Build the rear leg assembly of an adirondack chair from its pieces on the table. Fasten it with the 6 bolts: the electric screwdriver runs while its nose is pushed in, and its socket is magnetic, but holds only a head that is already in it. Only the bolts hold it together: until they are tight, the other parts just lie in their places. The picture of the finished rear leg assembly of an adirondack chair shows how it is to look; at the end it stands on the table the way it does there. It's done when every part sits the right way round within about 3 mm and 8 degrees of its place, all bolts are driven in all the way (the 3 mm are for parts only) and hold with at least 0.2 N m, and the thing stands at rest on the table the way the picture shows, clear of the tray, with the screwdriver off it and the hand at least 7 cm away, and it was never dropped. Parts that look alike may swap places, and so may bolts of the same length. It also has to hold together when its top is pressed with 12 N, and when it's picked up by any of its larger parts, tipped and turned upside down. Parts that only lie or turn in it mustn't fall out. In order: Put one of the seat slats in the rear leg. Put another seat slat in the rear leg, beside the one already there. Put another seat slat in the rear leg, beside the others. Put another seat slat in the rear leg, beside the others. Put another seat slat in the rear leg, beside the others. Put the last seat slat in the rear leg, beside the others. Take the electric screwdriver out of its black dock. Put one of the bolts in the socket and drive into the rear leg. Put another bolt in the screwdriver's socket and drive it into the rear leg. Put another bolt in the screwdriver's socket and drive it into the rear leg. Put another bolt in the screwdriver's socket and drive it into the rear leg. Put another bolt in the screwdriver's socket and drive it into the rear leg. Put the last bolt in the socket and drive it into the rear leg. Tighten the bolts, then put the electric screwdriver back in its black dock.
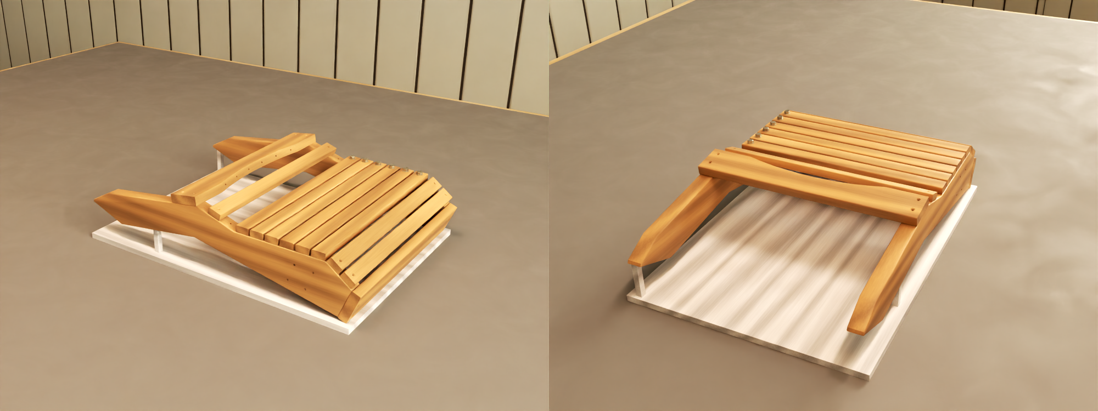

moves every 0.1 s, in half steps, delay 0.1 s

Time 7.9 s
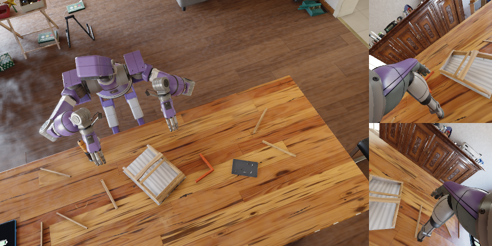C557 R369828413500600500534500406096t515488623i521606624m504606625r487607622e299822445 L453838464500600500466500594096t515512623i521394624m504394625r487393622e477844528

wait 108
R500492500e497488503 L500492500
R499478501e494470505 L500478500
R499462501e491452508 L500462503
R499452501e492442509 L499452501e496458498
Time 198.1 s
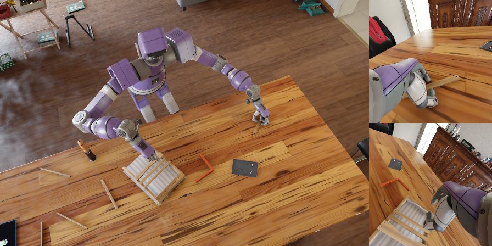C557 R431842413500600500577500436014t518527607i517567608m506544574r490540566e345816453 L591909498479591464413500549011t517472606i517435608m507456574r490459566e530855582

Li501505500
Lt500498500i501505500
Lt500498500
Lt500498500i500502500
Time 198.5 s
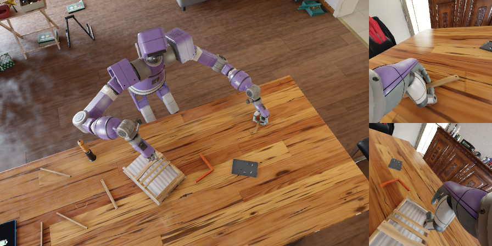C557 R431842413500600500577500436014t518527607i517567608m506544574r490540566e345816453 L591909498479591464413500549004t518468606i519441608m507456574r490459566e530855582

Lt500501499i500501499
Lt500498498i500504497m500500498r500500499
Lt501495497i501507496m500500497r500500497
Lt501493497
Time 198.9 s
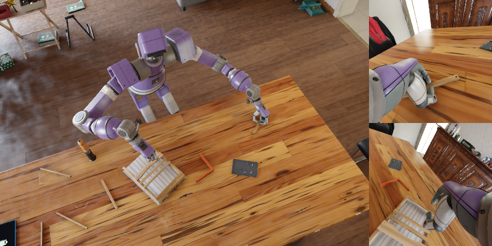C557 R431842413500600500577500436014t518527607i517567608m506544574r490540566e345816453 L591909498479591464413500549003t518467606i518442607m507456573r490459565e530855582

Lt501493497i502508496m500500497r500500497
Lm500500497r500500497
Lm500500497
Lm500500497r500500497
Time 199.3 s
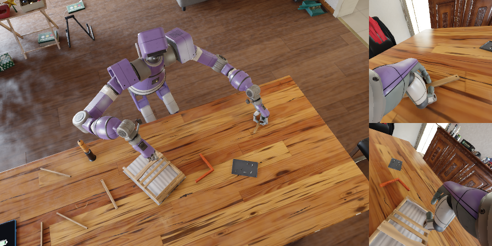C557 R431842413500600500577500436014t518527607i517567608m506544574r490540566e345816453 L591909498479591464413500549003t518467606i519442608m507456570r490459561e530855582

Lm500500497r500499497
Lm500500497
Lt500494497m500500497r500499497
Lm500500497r500499498
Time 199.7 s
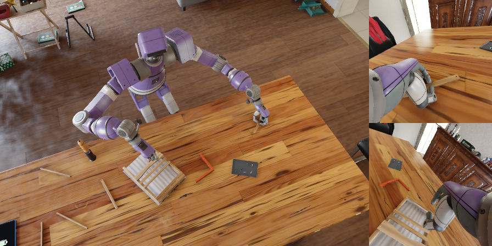C557 R431842413500600500577500436014t518527607i517567608m506544574r490540566e345816453 L591909498479591464413500549002t518467606i520442608m507456565r490458558e530855582

hold
Lm500499498r500499499
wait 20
Li500508496
hold
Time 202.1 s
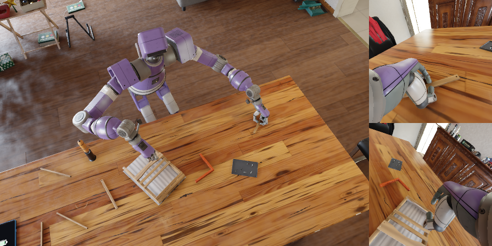C557 R431842413500600500577500436014t518527607i517567608m506544574r490540566e345816453 L591909498479591464413500549003t518467606i520442608m507455563r490457556e530855582

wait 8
Li501508496
hold
hold
Lt500495497
hold
R504500502503502497500 L500496500
R512502508509504495500 L500488500
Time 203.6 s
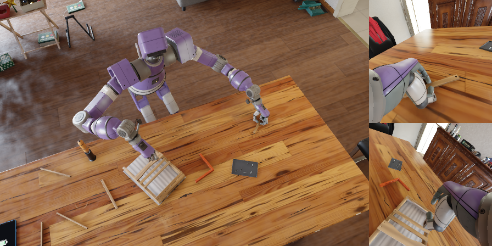C557 R431842413500600501577500436014t518527607i517567608m506544574r490540566e345816453 L591909497479591464413500549003t518467606i518442608m507455563r490457556e530855582

R523504514516508488500 L501476499497500503500
R534504518522510483500 L499466499495498507500
R539506519527512482500 L486458494491498514500i501507496
R543506521530514479500 L467450487487498522500
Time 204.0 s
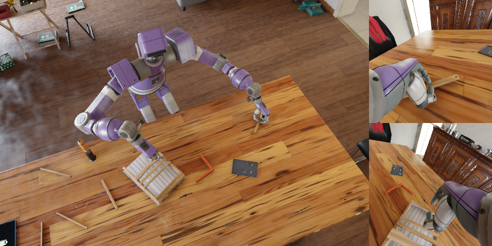C557 R436843416510599513573502431014t518527607i517567608m506544574r490540566e347818452 L590903497477589461413498549003t518467606i518442608m507455563r490457556e530853583

R541508522530516479500 L451448482483498529500
R541508522530514479500 L440450478483498532500
R541510522528514480500 L439454477481498533500
R541510522528514480500 L438454475481498533500
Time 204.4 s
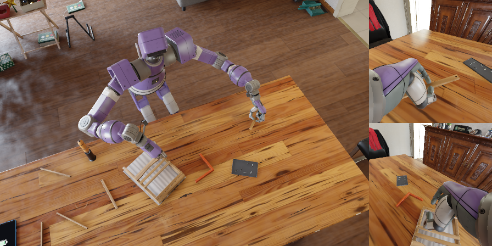C557 R446844422526591531566507425014t518527607i517567608m506544574r490540566e350823451 L579893493461578451413487548003t518467606i518442608m507455563r490457556e530853586

R543510524530514479500 L436454474481498533500
R543510524530514479500 L436454474481496533500
R543512524530514479500 L439456474481496533500
R543512524528514478500 L436456474481498533500
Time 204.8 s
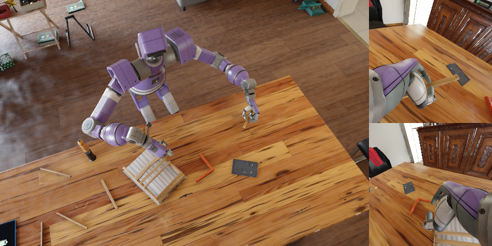C557 R456846428544577547559515421014t518527607i517567608m506544574r490540566e354830451 L565882486445558439417472549003t518467606i518442608m507455563r490457556e527855589

R544510525528516478500 L434452473481498533500
R541508525528514480500 L435454475481498533500
R542510527528514480500 L436454474481498533500
R544512525528514480500 L436456474481498533500
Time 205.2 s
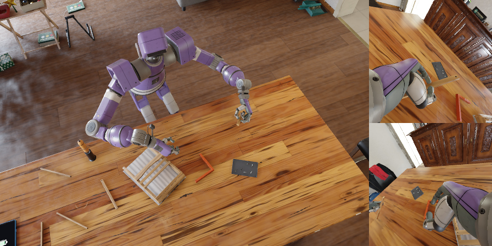C557 R465847433559558556554523419014t518527607i517567608m506544574r490540566e356836453 L551871481436535432424461552003t518467606i518442608m507455563r490457556e523859589

R545512527530514479500 L432454472481498533500
R543512524530514479500 L432456472481496533500
R541512525530514479500e513534515 L434458471483496532500
R541512525528516480500 L432458472480498531500
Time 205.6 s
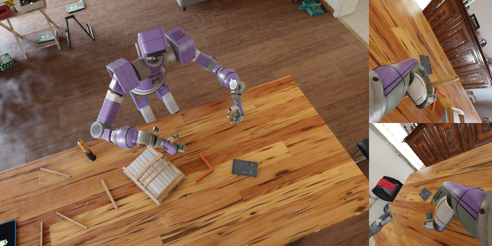C557 R474849438570539559550532420014t518527607i517567608m506544574r490540566e359842455 L538862475432513428432452555003t518467606i518442608m507455563r490457556e519863588

R544512528530516479500 L432456472480498531500
R544512528530514479500 L434456473481498533500
R544512528528514478500 L432454472481498533500
R542512527527514479500 L432456472481496533500
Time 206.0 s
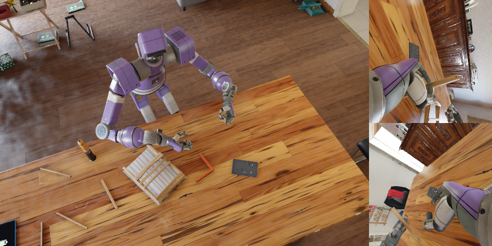C557 R483850443580515557548541422014t518527607i517567608m506544574r490540566e363851459 L525852470433488426442446561003t518466606i518442608m507455563r490457556e511869585

R544512528528514480500 L436458474483496529500
R545512530530516479500 L447466480486498523500
R547512528530516479500 L467478487491500516500
R547514528528514480500 L485490492
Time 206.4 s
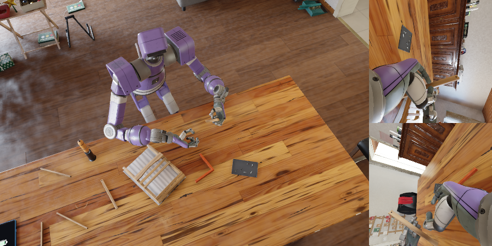C557 R494852450587489548547551427014t518527607i517567608m506544574r490540566e372865470 L512843464440467428452442566003t518466606i518442608m507455563r490457556e501875579

R541512525525512483500 L496498498
R534508523522512486500
R525504516516508488500
R511502506 L500500500
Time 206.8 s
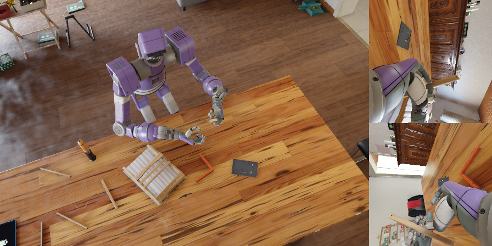C557 R501853454588473538547557432014t518527607i517567608m506544574r490540566e381873480 L512843464440466428453442567003t518466606i518442608m507455563r490457556e501875579

hold
hold
R500500500
hold
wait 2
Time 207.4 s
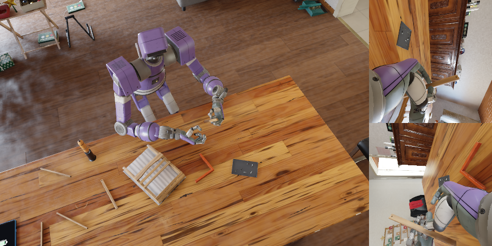C557 R501853454588472538547557433014t518527607i517567608m506544574r490540566e381873480 L512843464440466428453442567003t518466606i518442608m507455563r490457556e501875579

hold
Li502508496
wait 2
Li501507496
Lt499496498
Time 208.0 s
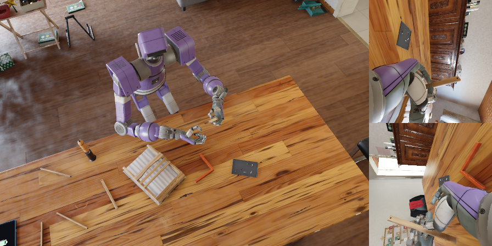C557 R501853454588472538547557433014t518527607i517567608m506544574r490540566e381873480 L512843464440466428453442567003t518467606i519442608m507455563r490457556e501875579

hold
hold
hold
Lt500496498
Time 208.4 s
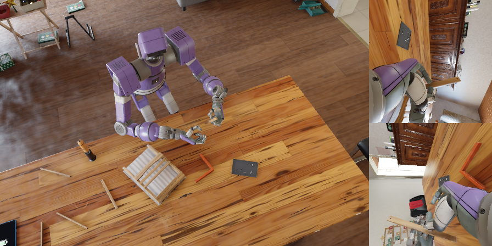C557 R501853454588472538547557433014t518527607i517567608m506544574r490540566e381873480 L512843464440466428453442567003t517467606i519442608m507455563r490457556e501875579

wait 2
Li500506497
Li501506497
hold
Lt500497498
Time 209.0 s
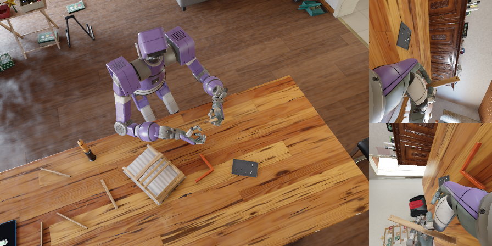C557 R501853454588472538547557433014t518527607i517567608m506544574r490540566e381873480 L512843464440466428453442567003t517467607i518442608m507455563r490457556e501875579

hold
hold
R503498503 Li500505497
R508494512499502499500
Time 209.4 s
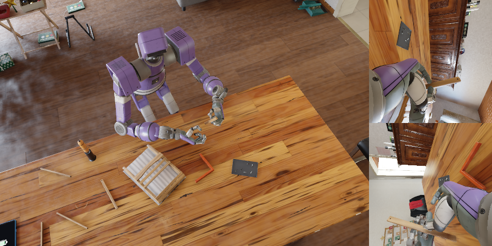C557 R501853454588472538547557433014t518527607i517567608m506544574r490540566e381873480 L512843464440466428453442567003t517467606i519442608m507455563r490457556e501875579

R516490524497502497500 Lt501497498
R525484537495502494500
R531480544493500493500 Li501506497
R533480546495500494500 Lt500497498
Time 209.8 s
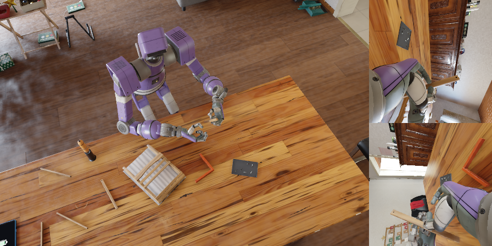C557 R504851458588471538548554431014t518527607i517567608m506544574r490540566e385876485 L512843464440466428453442567003t518467607i518442608m507455563r490457556e501875579

R529484541496502496500
R527492530497502497500e528508523
R524496521
R520498514e513498494
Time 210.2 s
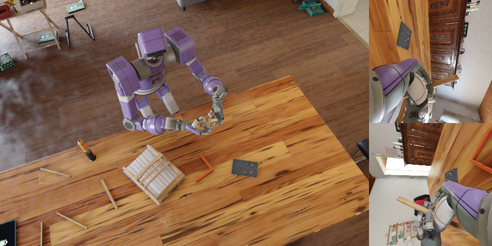C557 R510848466587469538549550429014t518527607i517567608m506544574r490540566e392878492 L512843464440466428453442567003t518467607i518442608m507455563r490457556e501875579

R514500509
R505500503
hold
hold
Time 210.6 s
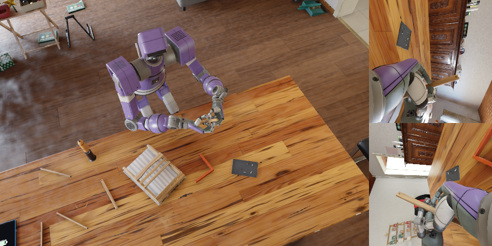C557 R513848469587469538549550429014t518527607i517567608m506544574r490540566e394878491 L512843464440466428453442567003t518467607i518442608m507455563r490457556e501875579

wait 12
Lt499497498
hold
R503500500
R506500500499498499500
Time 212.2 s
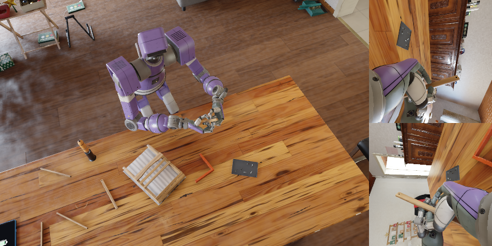C557 R513848469587469538549550429014t518527607i517567608m506544574r490540566e394878491 L512843464440466428453442567003t517467607i518442608m507455563r490457556e501875579

hold
R503502500
hold
R501500501
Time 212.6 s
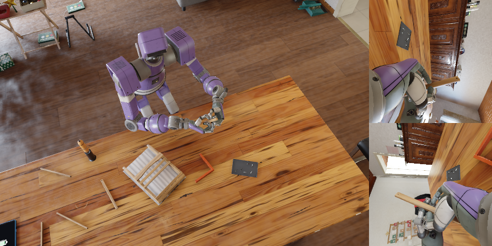C557 R514848469586468539550549429013t518527607i517566608m506544574r490540566e394878490 L512843464440466428453442567003t517467606i518442608m507455563r490457556e501875579

Ri500501500
Rt500504499i500497500
Rt500506499i501495500
hold
Rt499499500i500495500
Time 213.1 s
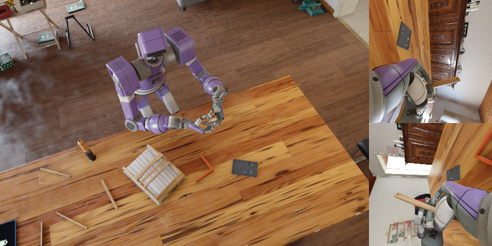C557 R514848469586468539550549429008t518530606i518563607m506544574r490540566e394878490 L512843464440466428453442567003t517467606i518442609m507455562r490457556e501875579

Ri500495500 Li501506496
Rt500499499i500499499
Rt501505498i501497498m500500498r500500498
Rt501509497i501494497m500500497r500500497 Lt501497498
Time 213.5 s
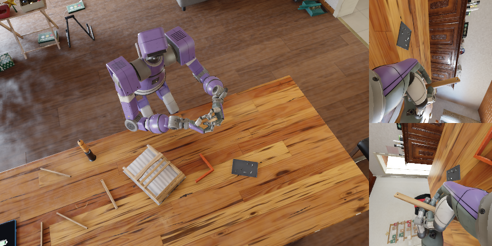C557 R514848469586468539550549429007t517529606i518559607m506544574r490540566e394878491 L512843464440466428453442567003t517467606i518442608m507455562r490457556e501875579

Ri501494498m500500497
Rt501507498i501495498m500500497r500500497 Li501507496
Rt501507498i501494498m500500497r500500497
Rt501507497m500500497 Lt501496498
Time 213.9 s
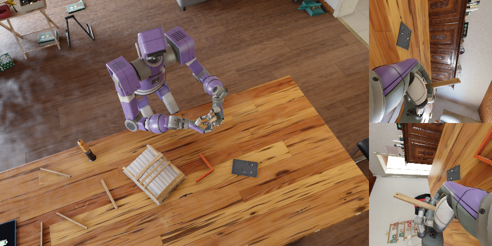C557 R514848469586468539550549429003t518533606i519557606m506544570r490540562e394878491 L512843464440466428453442567003t517466606i518442608m507455563r490457556e501875579

Rm500500497r500501497
Rm500500497r500501497
Rm500500497
Rm500500497r500501498
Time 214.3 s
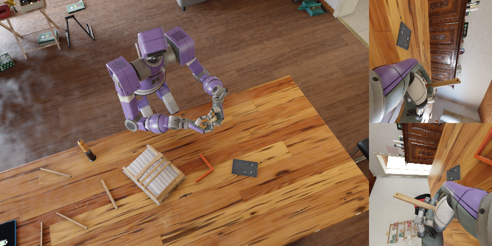C557 R514848469586468539550549429002t518534606i519557607m506544566r490541558e394878491 L512843464440466428453442567003t517466606i518442608m507455563r490457556e501875579

Rr500501498 Lt501498499i501504498
Rm500501498 Lt500499500i500501500
Rr500501499 Lt500501500i500499500
Lt500502500i500498500
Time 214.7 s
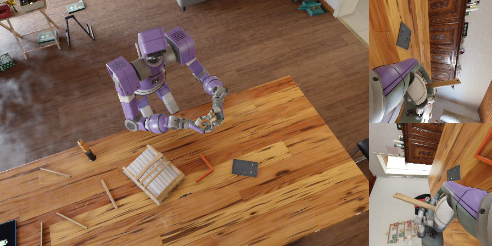C557 R514848469586468539550549429002t518534606i519557607m506545563r490542556e394878491 L512843464440466428453442567003t517466606i518441609m507455563r490457556e501875579

Lt500503500i500497499
Lt500504500i500497500
Rt500506497 Lt500506500i499493499m500501504r500501503
Lt500503500m500502507r500502506
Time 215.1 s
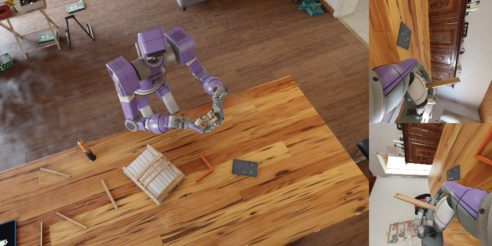C557 R514848469586468539550549429002t518534606i519558607m506545563r490543556e394878490 L512843464440466428453442567010t517471606i518437608m507455563r490457556e501875579

Ri501493496 Lm500501506r500503507
Li500499500m500502507r500502506
Lm499499508r500501504
Lm499499509r500500503
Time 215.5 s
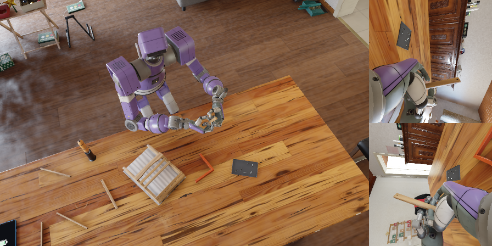C557 R514848469586468539550549429002t517534606i518558607m506545563r490543556e394878490 L512843464440466428453442567012t517472606i517433608m507458572r490460564e501875579

hold
Lm500498504
Lm500499502
hold
hold
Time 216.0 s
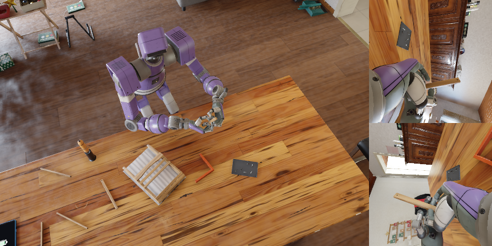C557 R514848469586468539550549429002t517534606i519558607m506545563r490543556e394878490 L512843464440466428453442567013t517472606i518433608m506456577r490460566e501875579

hold
Lm500499500
Lm500500499
R500500500 L500500500
R493500495 L508500506m500500499
R484500488 L516500512499500499500m500500498
R476500482499498501500 L522500515502502493500
R467504475496496504500 L525498516505506485500m500501498
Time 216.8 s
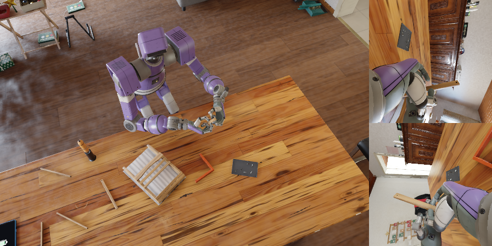C557 R511848467586469540550549429002t517534606i518558607m506545563r490543556e391877488 L514843466439467428452443567013t517472606i518433608m506456575r490460566e502874581

R459510466492490509500 L533494519507510475500
R450516459488484516500 L538494522507512469500
R446520454485480522500 L537492523509514468500
R445522453483478523500e428406390 L531494520510514467500
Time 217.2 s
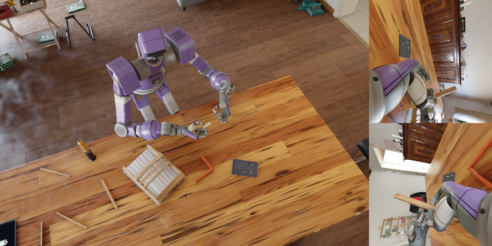C557 R502851459585481550552549430002t517534606i518558607m506545563r490543556e378868472 L521843471428484432447449568012t517472606i518433608m506457574r490460566e513868583

R446522452483476523500 L527494519509514465500
R448522450483476523500 L524496518509514465500
R447520453483478523500 L524496518510514467500
R446520454483478523500 L524494518510514467500
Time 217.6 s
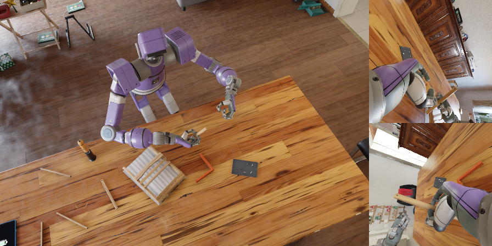C557 R490857450577501564555550433002t517534606i518558607m506545563r490543556e368850456 L526842475421508440442458570012t517472606i518433608m506457574r490460566e523861585

R447520456483476523500 L523496517509512468500
R449520455483476523500 L520496517508512466500
R449520455482476524500 L520494517509514465500
R449520457482476524500 L522494518510514467500
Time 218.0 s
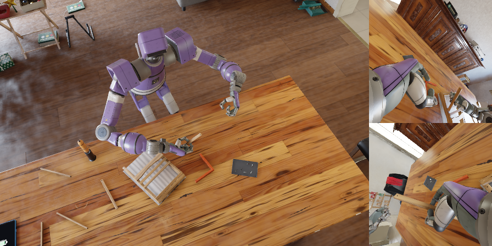C557 R479862441564522574557551436002t517534606i518558607m506545563r490543556e365844452 L530842479420531448440467573012t517472606i518433608m506457574r490460566e530854585

R449520457483476523500 L522496515510514467500
R447522456483476523500 L522496515510514467500
R447522456483478523500t501505498 L520496517510514467500
R451522458483478523500 L520496517509514468500
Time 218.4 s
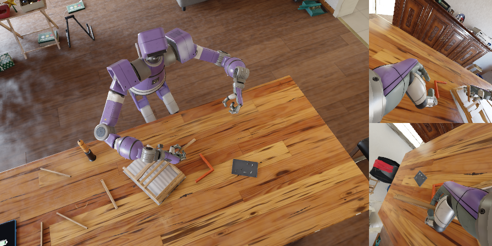C557 R469866433549538579559553439002t517534606i518558607m506545563r490543556e366840450 L534842482424550457441475576012t517472606i518433608m506457574r490460566e534848585

R450522456482478524500 L520496517509514465500
R450522456482476524500 L520496517509514465500
R450522456482476524500 L517496517510514467500
R453524459483478523500 L517496517509514468500
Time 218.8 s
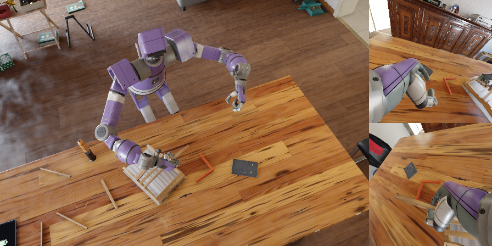C557 R457872423526556579560555442002t518534606i519558607m506545563r490543556e370835445 L539842487437571470444484581012t517472606i518433608m506457574r490460566e539840585

R450524459483478523500 L520496517509514465500
R450524462483478523500 L520498517510514467500
R451522460482476524500t500506497 L519498515509512468500
R451524458482476524500 L517498517510514467500
